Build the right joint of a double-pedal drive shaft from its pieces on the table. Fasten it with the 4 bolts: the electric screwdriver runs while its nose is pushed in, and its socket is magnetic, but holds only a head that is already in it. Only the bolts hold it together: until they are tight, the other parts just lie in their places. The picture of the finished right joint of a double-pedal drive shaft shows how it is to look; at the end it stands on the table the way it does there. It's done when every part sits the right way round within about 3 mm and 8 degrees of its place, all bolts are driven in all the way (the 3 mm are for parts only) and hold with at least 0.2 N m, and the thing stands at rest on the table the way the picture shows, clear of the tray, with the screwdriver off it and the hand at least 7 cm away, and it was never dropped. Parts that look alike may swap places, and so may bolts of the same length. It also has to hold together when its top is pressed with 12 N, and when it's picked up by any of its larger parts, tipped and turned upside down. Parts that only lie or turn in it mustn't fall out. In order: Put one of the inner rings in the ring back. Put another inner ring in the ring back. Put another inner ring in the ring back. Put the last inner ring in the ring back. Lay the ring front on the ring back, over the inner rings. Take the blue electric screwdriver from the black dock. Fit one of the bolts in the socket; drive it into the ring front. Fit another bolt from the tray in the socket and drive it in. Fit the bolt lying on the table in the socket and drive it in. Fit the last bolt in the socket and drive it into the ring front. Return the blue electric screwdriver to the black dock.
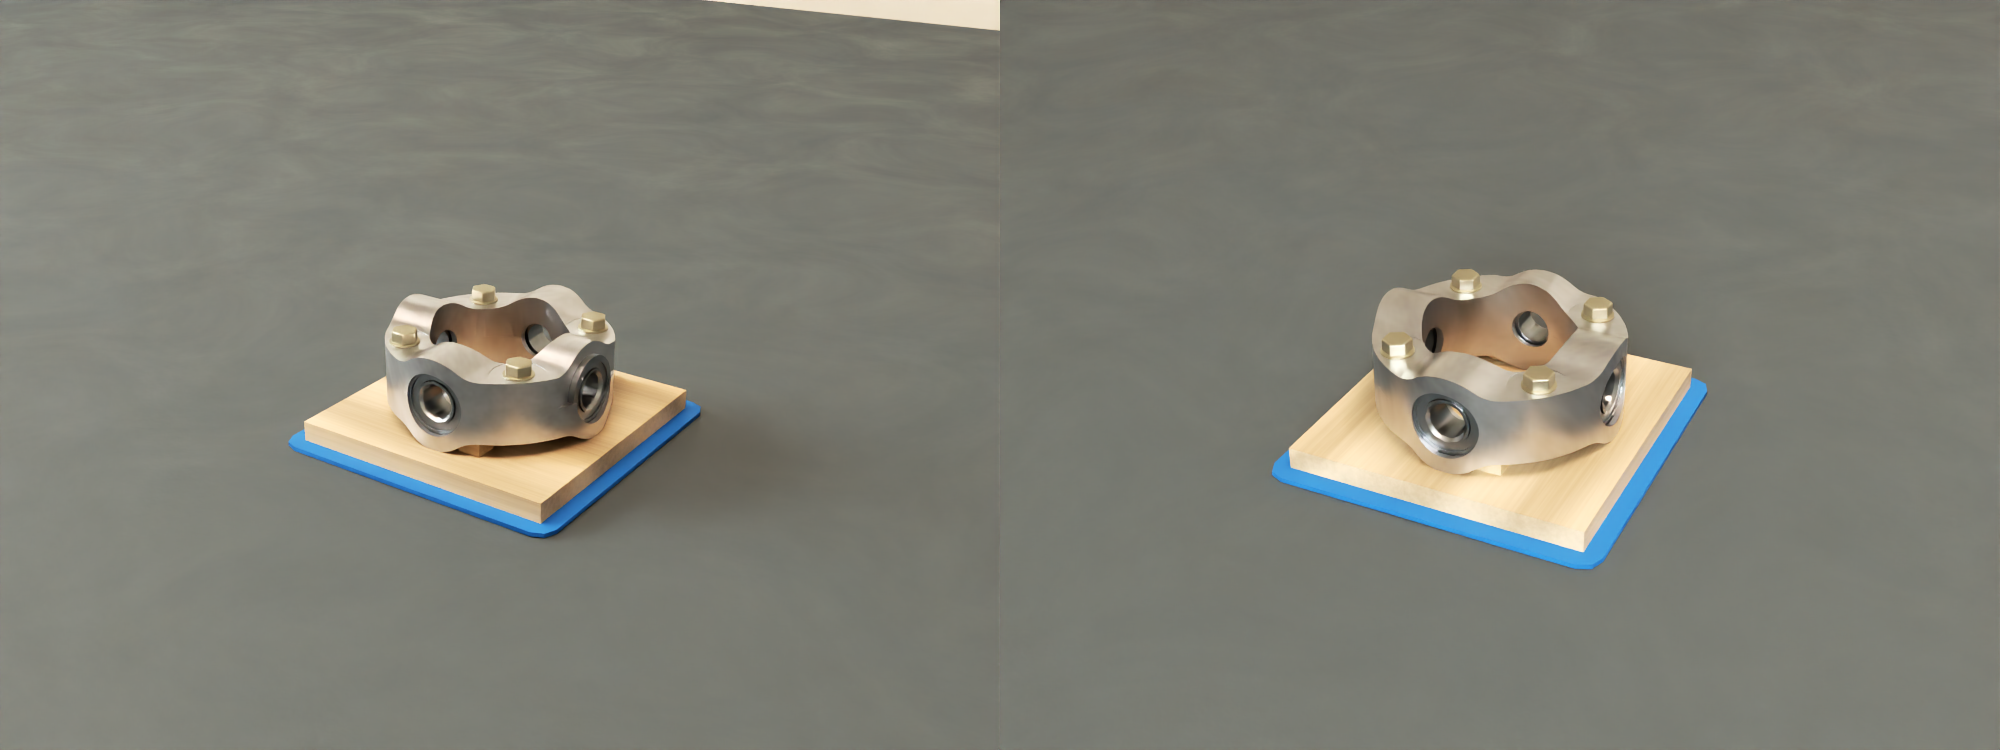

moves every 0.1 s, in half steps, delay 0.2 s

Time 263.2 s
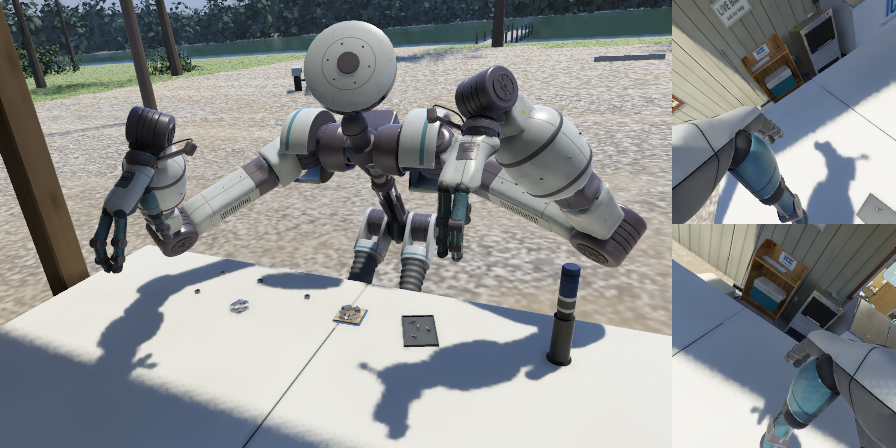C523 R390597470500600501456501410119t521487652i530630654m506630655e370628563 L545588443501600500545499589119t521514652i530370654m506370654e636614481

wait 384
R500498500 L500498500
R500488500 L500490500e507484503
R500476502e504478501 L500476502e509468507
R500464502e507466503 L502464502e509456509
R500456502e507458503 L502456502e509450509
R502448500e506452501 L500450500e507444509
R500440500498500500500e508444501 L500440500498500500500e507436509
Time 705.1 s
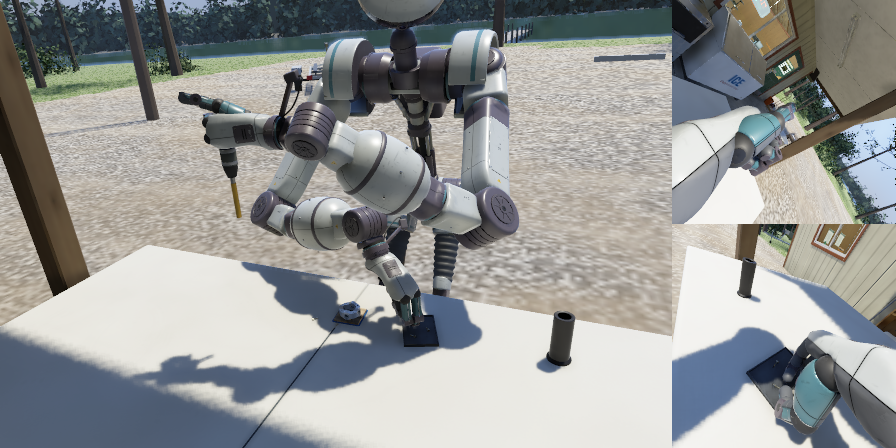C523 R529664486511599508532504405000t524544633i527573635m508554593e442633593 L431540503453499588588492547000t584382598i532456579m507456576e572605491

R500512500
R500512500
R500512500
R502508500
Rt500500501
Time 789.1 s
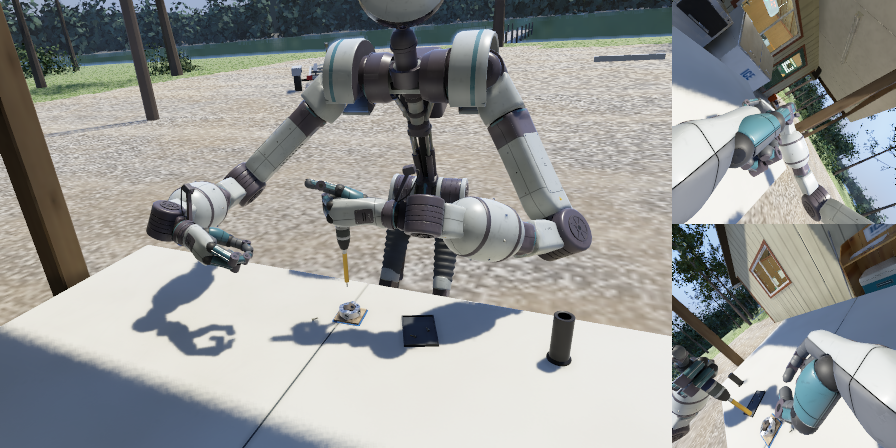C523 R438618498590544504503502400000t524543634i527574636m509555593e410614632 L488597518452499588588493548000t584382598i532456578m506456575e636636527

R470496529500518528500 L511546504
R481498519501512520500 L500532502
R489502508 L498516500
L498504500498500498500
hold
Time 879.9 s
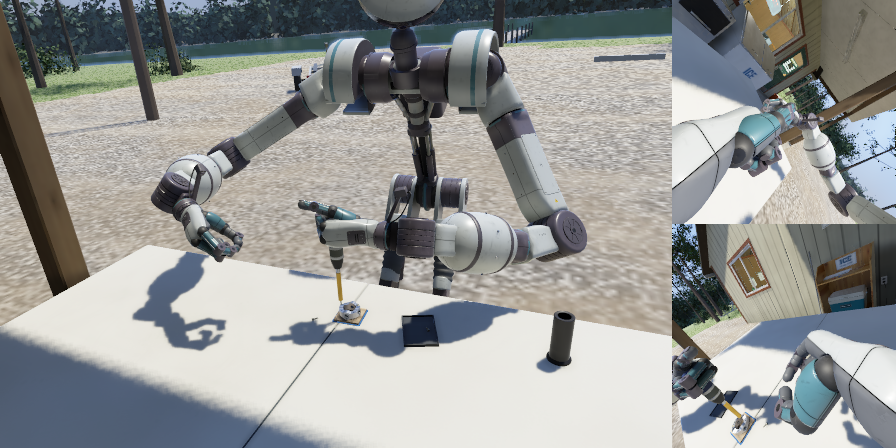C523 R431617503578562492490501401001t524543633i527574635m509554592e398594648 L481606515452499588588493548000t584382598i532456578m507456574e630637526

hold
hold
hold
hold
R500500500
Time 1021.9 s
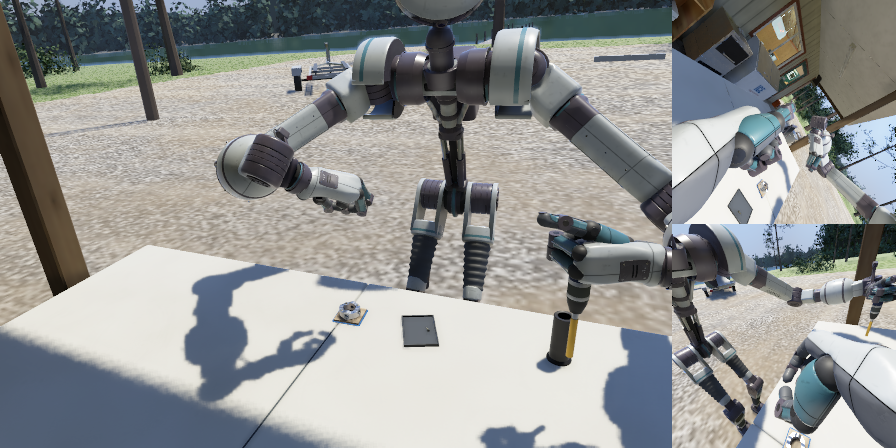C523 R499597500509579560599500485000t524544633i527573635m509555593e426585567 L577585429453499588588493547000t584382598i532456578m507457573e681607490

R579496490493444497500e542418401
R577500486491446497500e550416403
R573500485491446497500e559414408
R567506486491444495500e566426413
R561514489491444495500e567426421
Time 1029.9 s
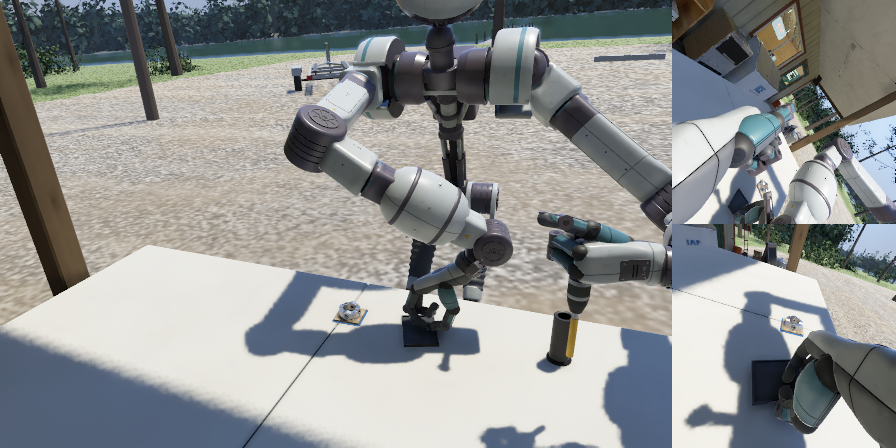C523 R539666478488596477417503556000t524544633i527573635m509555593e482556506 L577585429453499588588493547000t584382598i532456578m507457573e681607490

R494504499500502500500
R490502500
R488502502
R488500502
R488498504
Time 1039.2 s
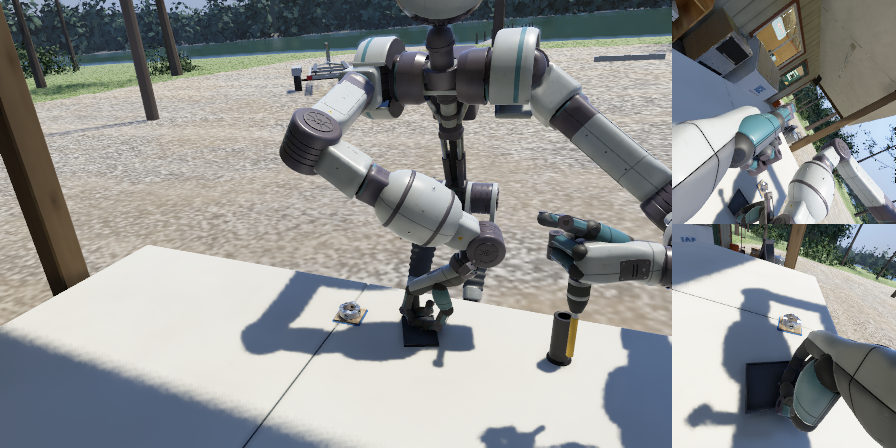C523 R537668480488596476418504558000t525549631i528567633m509554584e479557507 L577585429453499588588493547000t584382598i532456578m507457573e681607490

Ri500498500
R500496500t500502500m500502499
R500498500m500501499
Ri500498500
Rt500502499
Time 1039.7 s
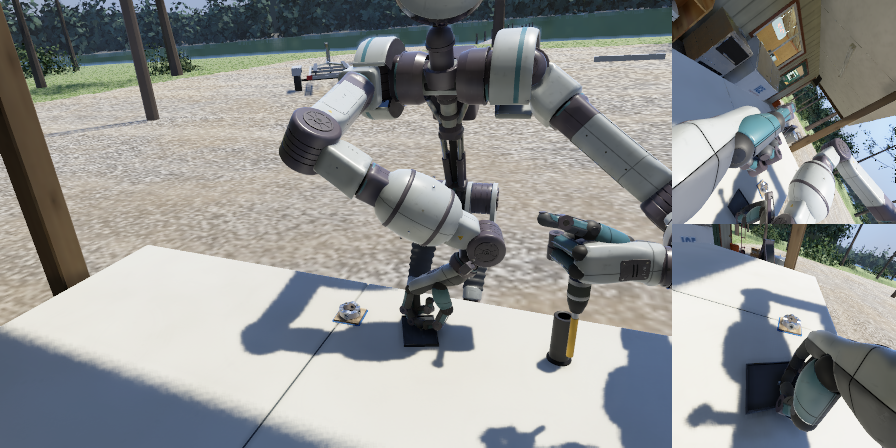C523 R537667480488596476418504558000t525549631i528567634m509555579e479557507 L577585429453499588588493547000t584382598i532456578m507457573e681607490

Rt500503499i500497499
hold
hold
hold
hold
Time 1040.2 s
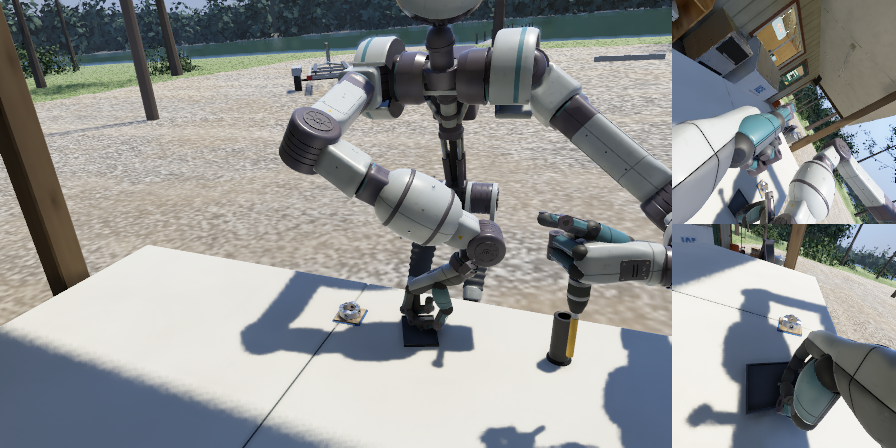C523 R537667480488596476418504558000t524550632i528566634m509556579e479557507 L577585429453499588588493547000t584382598i532456578m507457573e681607490

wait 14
R500494500t500502499i500498499
R500486498i500499500m500500501
R498478500t500501500m500499502
R498476502m500499503
R500484500m500499504
R500494500
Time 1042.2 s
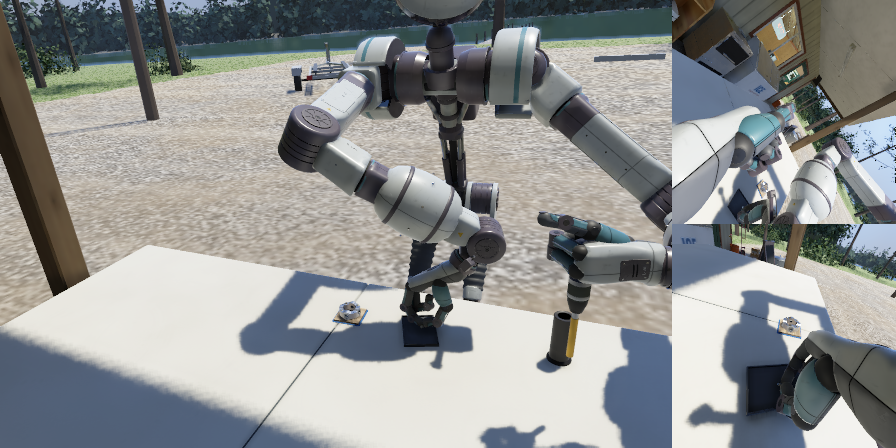C523 R537664480488596476418504558000t524550632i528566635m509555580e478554508 L577585429453499588588493547000t584382598i532456578m507457573e681607490

Rm500500503
hold
Rm500500502
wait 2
Rm500500501
hold
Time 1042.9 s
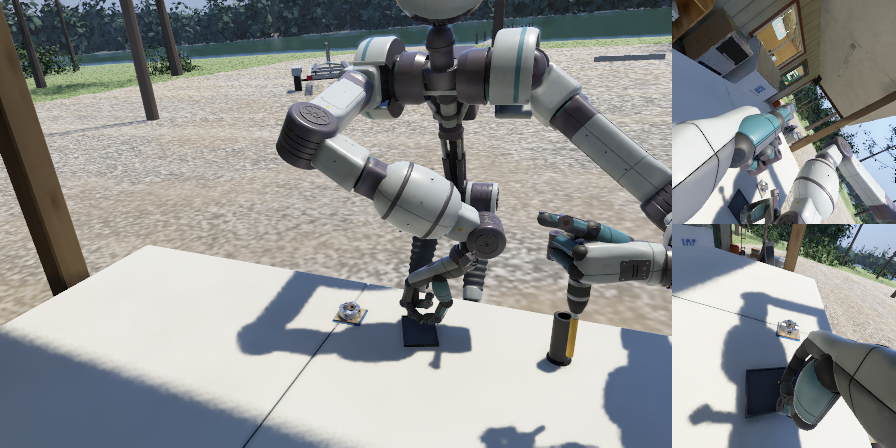C523 R537663480488596476418504558000t524550633i528566635m509555586e478554508 L577585429453499588588493547000t584382598i532456578m507457573e681607490

hold
Rt501501500
hold
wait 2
Rm500500501
hold
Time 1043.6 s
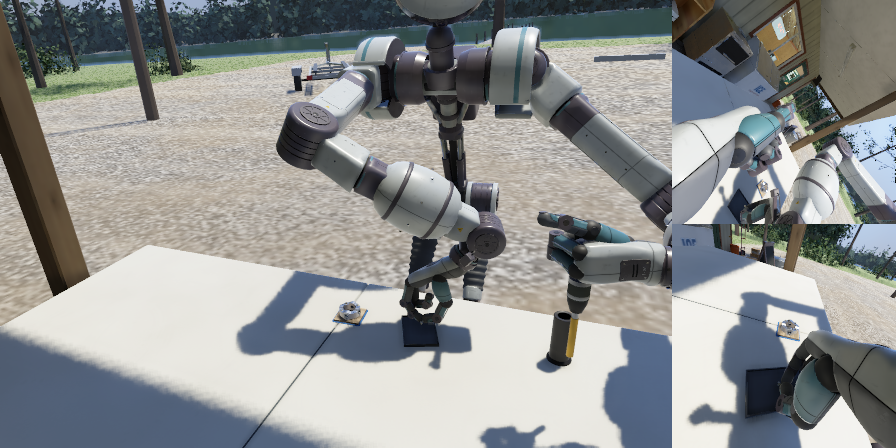C523 R537663480488596476418504558000t525550633i528566635m509554587e478554508 L577585429453499588588493547000t584382598i532456578m507457573e681607490

hold
hold
hold
hold
hold
hold
hold
hold
hold
hold
hold
hold
hold
hold
hold
hold
Rt500501499
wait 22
R498494502500502500500
R495478507500504500500
R488460516500508500500e481472505
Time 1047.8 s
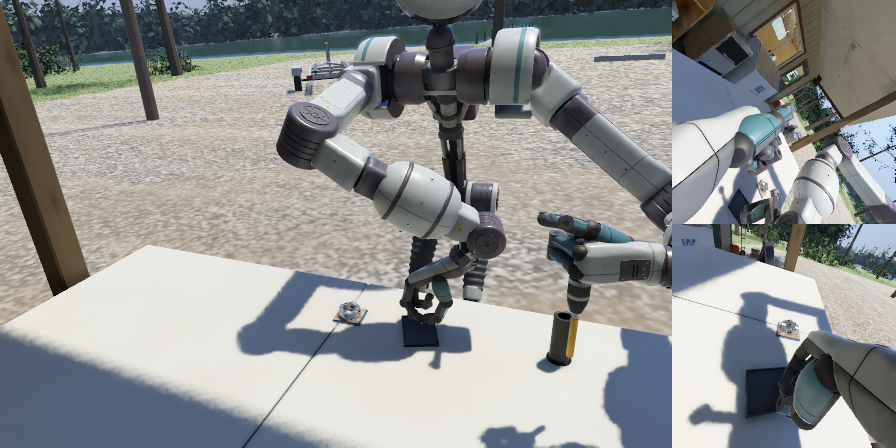C523 R537662480488596476419504558000t525550633i528566635m509554587e478554508 L577585429453499588588493547000t584382598i532456578m507457573e681607490

R477448536500514500500
R464444554500518500500
R453440562502520500500
R449442562502522500500
R453452552502528500500e442472533
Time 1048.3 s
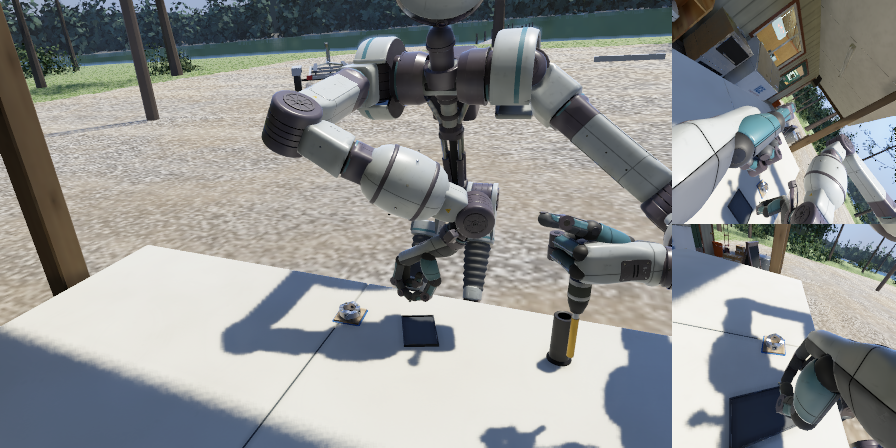C523 R529649491485596477427505568000t525550633i528566635m509554587e466546513 L577585429452499588588493547000t584382598i532456578m507457573e681607490

R461466538502534502500
R465472525502538502500
R464472519500538502500
R460474518500538502500
R458476514502538500500
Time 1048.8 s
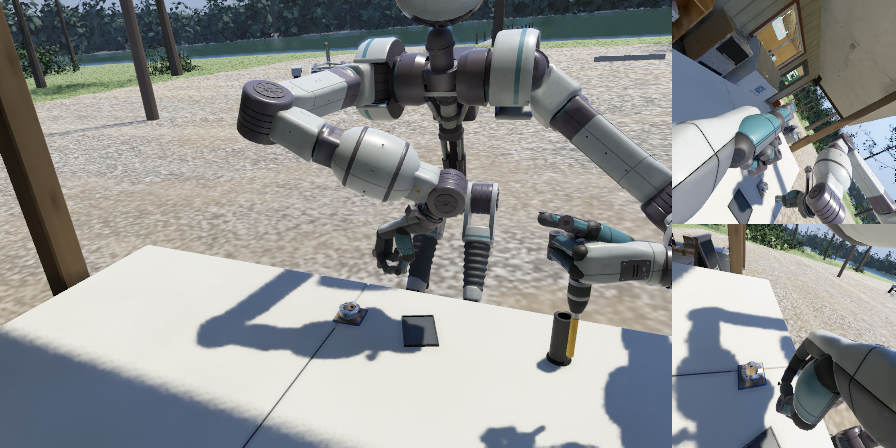C523 R518638501478596482450505587000t525550633i528566635m509554587e453541521 L577585428452499588588493547000t584382598i532456578m507457573e681607490

R459478510502538500500e459488536
R463482508500538502500
R472488502501538504500
R478494501503538504500 L496500503
R482492499503538504500 L479488509
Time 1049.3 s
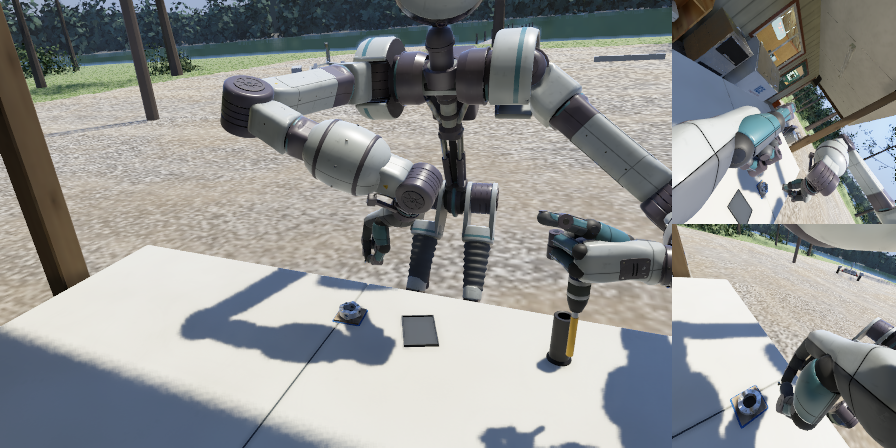C523 R508633504472596491484504599000t525550633i528566635m509554587e442539530 L577585429453499588588493547000t584382598i532456578m507457573e681607490

R483492496503536504500e484498517 L456478519498496500500
R481492497503536504500 L434470530498494500500
R479492497502538502500 L421464538498492498500
R478494499502538502500 L415460541500492498500
R477494497501536504500e479496523 L415458539500492500500e487506492
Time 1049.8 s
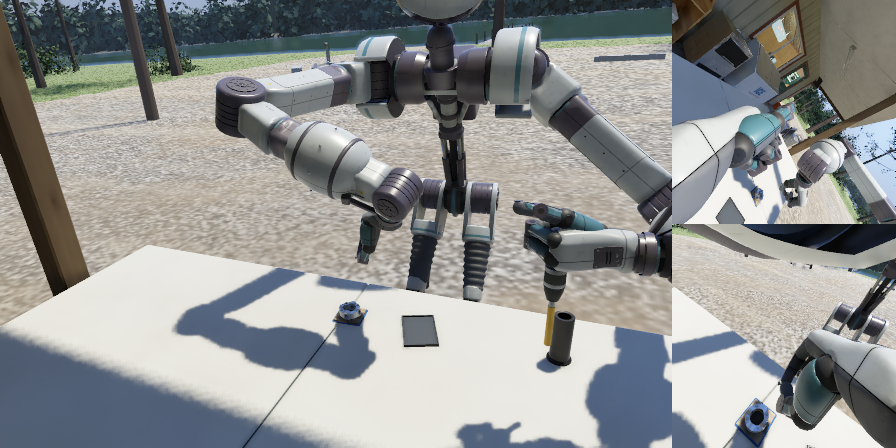C523 R503631504468595504519502598000t525550633i528566635m509554587e438540535 L564579434450499586586493550000t584382598i532456578m507457573e678608490

R477494495501536504500 L417462541498492500500
R477492493503538504500 L418464545498490500500
R477492495503538504500 L412464548498490500500
R477494495501536504500e478496528 L406464548498490500500e473502484
R475496494500536502500 L404464547500490500500
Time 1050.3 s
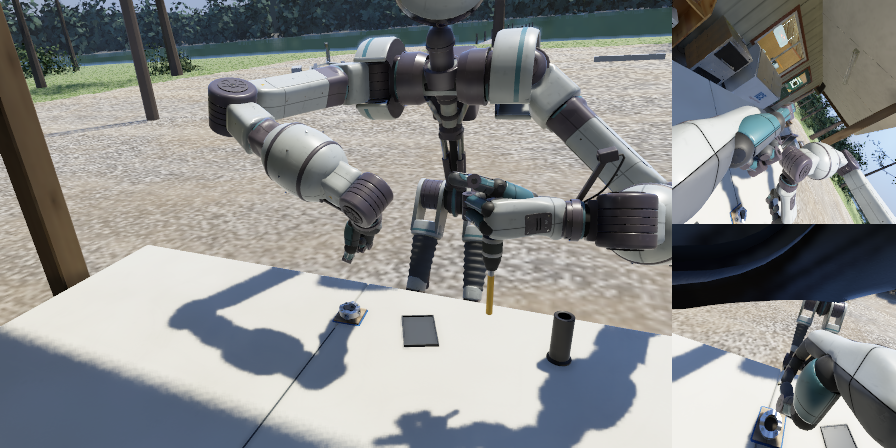C523 R496629503468593517552502586000t525550633i528566635m509554587e432541542 L541570445444499583583493556000t584382598i532456578m507457573e672610488

R475496494502538502500 L404464545500490498500
R475498494503538504500e480498529 L405466543498490498500
R474498492501536504500 L407466542498490500500
R474496492501536504500 L409468542498490500500e457486470
R475496494502536502500 L410472544500490500500
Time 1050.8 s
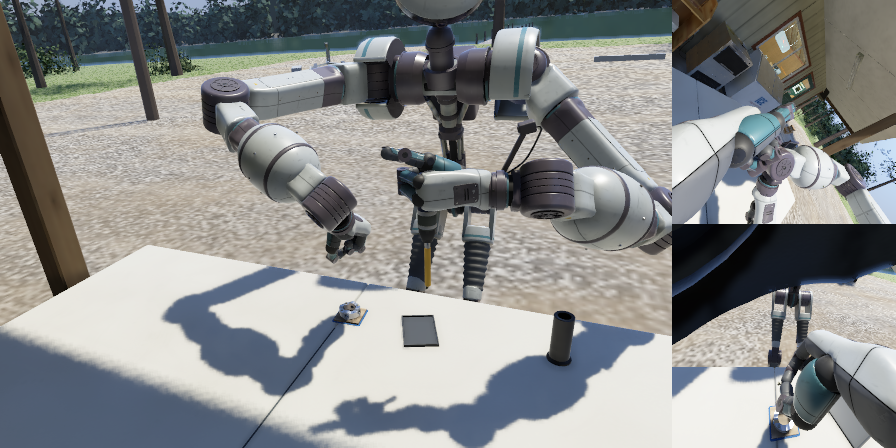C523 R490628502473592528576503565000t525550633i528566635m509554587e427540548 L517562456439499579579493561000t584382598i532456578m507457573e663610482

R474494492508534499500 L410470544498490498500
R478498491514532496500e490508516 L408472544498490498500
R480500491517530493500 L406474545498490500500
R480498491521528491500 L406476545500490500500e436476467
R480498491525526488500 L406474545500490498500
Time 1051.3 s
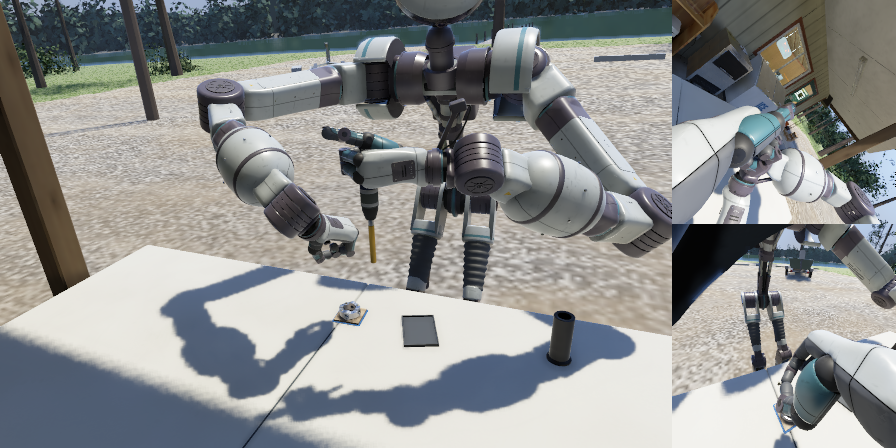C523 R485627500484589542592498538000t525550633i528566635m509554587e423542554 L492554467434499575575493566000t584382598i532456578m507457573e649606474

R480500491525526488500 L405474543498490498500
R480500491525526490500 L406476544498490498500
R480500491523526491500e500522502 L406476545498490498500
R480500491523526491500 L406476546498490498500
R480500491525528490500 L406476546498490500500
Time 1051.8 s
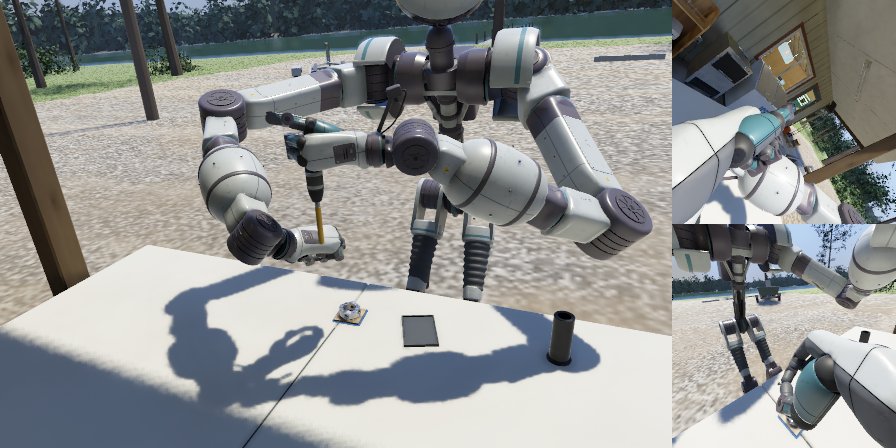C523 R480625498508576564598482509000t525550633i528566635m509554587e423549555 L464548480428499569569493572000t584382598i532456578m507457573e622603468

R481502493525528488500 L404480547500490500500
R481502493523526489500 L404482545500490498500e384520534
R481502493523526491500e495554523 L408484544498490498500e390514537
R481500493525526490500e495570535 L415484541498490498500e398510537
R479504495525528488500e497572537 L428488535500490498500e414508535
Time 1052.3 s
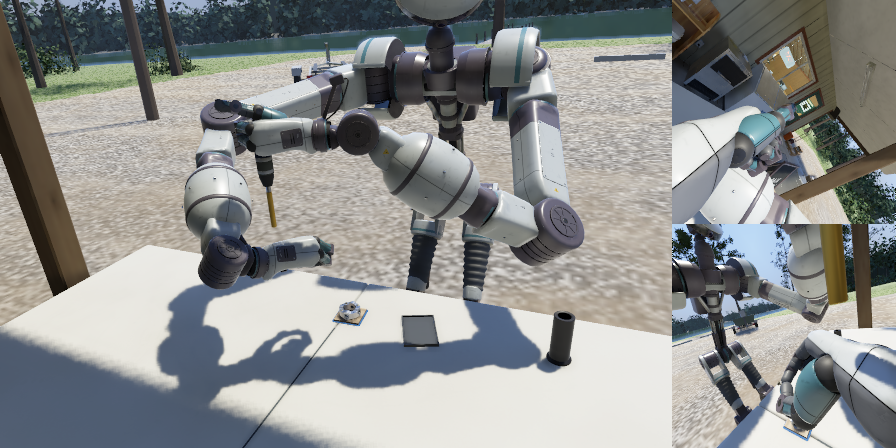C523 R476625496530561573595474483000t525550633i528566635m509554587e423556557 L441543491424499565565493576000t584382598i532456578m507457573e598607473

R479502495525528488500e497564537 L442488529
R479502495525526488500e500562540 L459490520498494500500
R481504495525526488500e502562540 L474494514
R479504495525528490500e503560544 L487496506
R477502495525528490500e503556546 L496496503500498498500
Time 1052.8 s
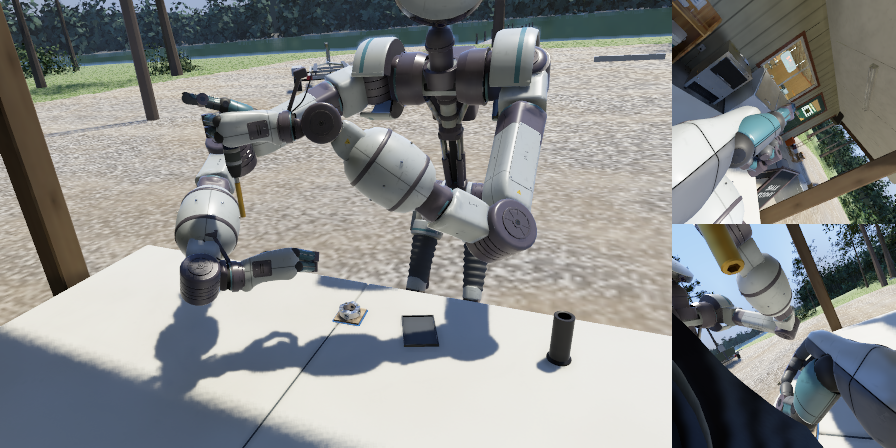C523 R471624494556537574583472451000t525550633i528566635m509554587e422577568 L425540499420499560560494580000t584382598i532456578m507457573e577608481

R479502495523528489500e503554546
R481504497523526489500e505552548
R481502497525526488500e505550550
R483502496525528488500e506548554
R484504498525528488500e507548558
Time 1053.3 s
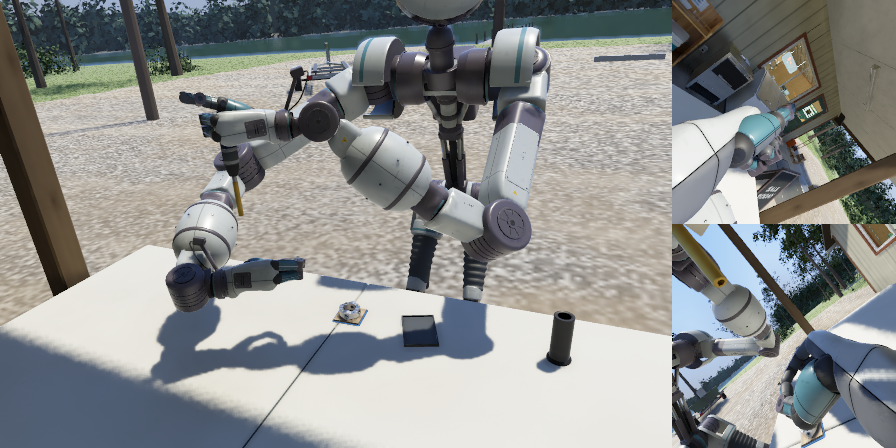C523 R466624492576515563565479427000t525550633i528566635m509554587e423591581 L424539499420499560560493580000t584382598i532456578m507457573e576608482

R484502498525528488500e509544557
R483502496525528488500e509542559 L500500500
R483500496525528488500e511542561
R484502498525528488500e513542563
R484500500521524489500i500500501e513534559
